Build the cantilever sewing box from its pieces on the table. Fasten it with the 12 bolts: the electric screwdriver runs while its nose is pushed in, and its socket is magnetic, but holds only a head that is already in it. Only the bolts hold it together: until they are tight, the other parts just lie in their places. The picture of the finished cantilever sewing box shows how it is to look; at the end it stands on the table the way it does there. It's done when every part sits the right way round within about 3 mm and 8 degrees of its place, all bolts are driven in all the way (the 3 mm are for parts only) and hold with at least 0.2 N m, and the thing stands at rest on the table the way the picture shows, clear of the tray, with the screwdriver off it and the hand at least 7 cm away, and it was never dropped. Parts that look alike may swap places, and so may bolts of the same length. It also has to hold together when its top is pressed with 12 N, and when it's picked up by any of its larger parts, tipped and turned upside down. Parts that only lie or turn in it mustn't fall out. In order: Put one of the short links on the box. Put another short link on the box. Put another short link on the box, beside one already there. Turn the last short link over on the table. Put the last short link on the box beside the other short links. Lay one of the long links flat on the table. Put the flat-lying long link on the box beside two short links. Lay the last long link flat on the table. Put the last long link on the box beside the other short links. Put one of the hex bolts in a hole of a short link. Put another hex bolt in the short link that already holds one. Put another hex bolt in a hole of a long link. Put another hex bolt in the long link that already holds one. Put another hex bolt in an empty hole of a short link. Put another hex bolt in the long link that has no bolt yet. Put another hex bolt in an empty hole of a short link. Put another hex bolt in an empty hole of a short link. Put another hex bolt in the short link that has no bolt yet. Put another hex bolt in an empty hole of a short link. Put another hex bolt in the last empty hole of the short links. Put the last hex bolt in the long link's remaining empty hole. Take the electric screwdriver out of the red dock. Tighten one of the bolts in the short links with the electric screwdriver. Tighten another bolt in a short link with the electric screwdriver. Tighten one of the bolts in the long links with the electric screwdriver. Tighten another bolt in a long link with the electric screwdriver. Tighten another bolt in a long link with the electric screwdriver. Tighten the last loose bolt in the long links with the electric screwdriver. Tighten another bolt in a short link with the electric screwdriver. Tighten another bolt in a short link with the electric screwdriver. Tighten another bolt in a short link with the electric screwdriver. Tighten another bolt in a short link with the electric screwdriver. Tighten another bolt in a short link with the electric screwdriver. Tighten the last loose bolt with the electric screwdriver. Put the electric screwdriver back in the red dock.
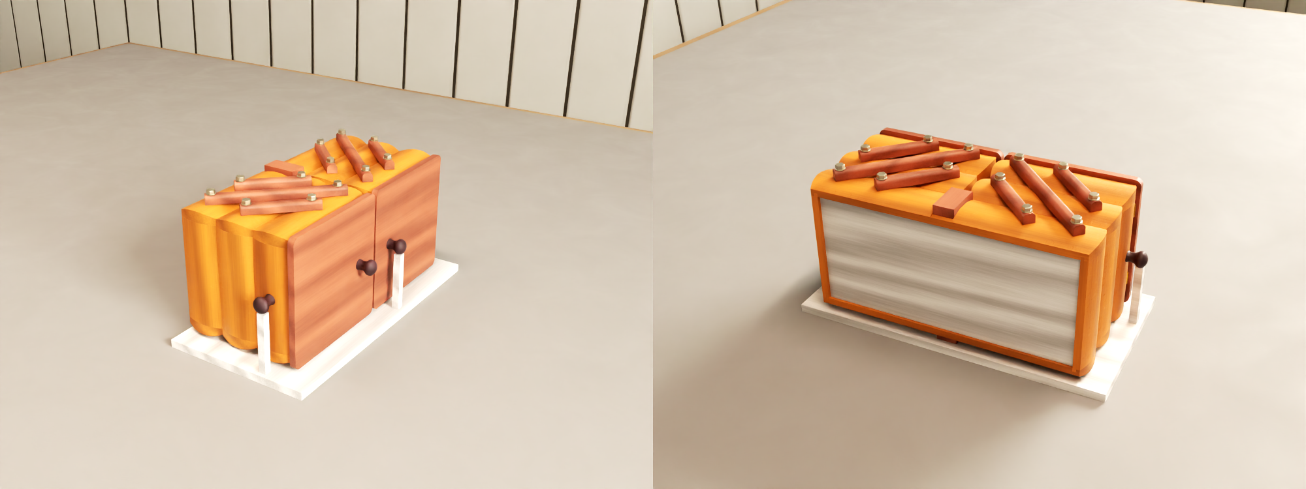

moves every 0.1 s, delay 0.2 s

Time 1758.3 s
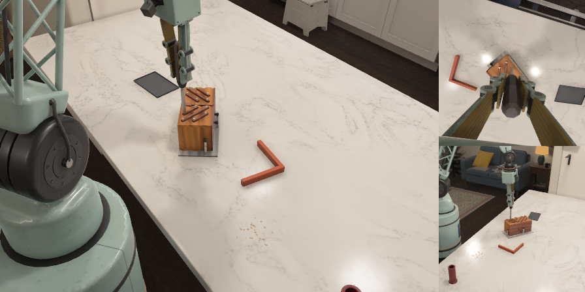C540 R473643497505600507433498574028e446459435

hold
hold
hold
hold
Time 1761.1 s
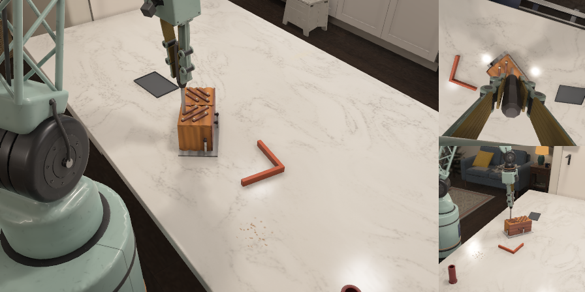C540 R473643497505600507433498574028e446459435

hold
hold
hold
hold
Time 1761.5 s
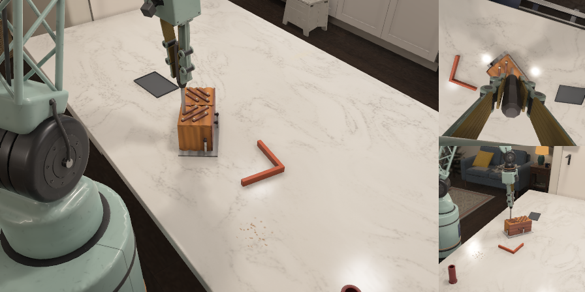C540 R473643497505600507433498574028e446459435

hold
hold
hold
hold
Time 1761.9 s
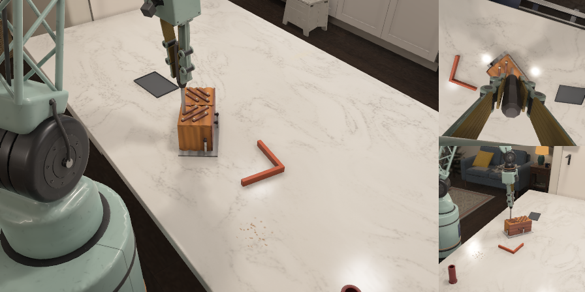C540 R473643497505600507433498574028e446459435

hold
hold
hold
hold
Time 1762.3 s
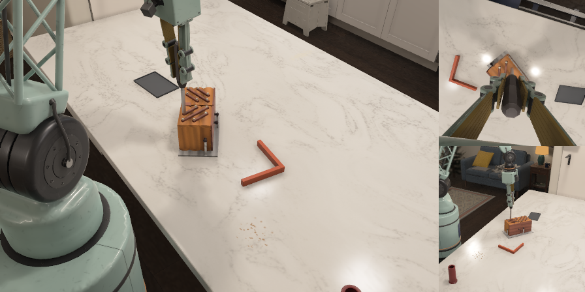C540 R473643497505600507433498574028e446459435

hold
hold
hold
hold
